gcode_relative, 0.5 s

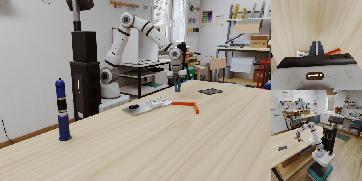R 172 -489 818, -4 -14 -99, 23 -96 13, 6. Base. Camera -979 -1077 1147, 75 61 -25, 63 -78 0

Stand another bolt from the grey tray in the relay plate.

G91 G1 X-95.8 Y27.3 Z-0.8 A6.3 B-2.6 C-19.5 S0.0
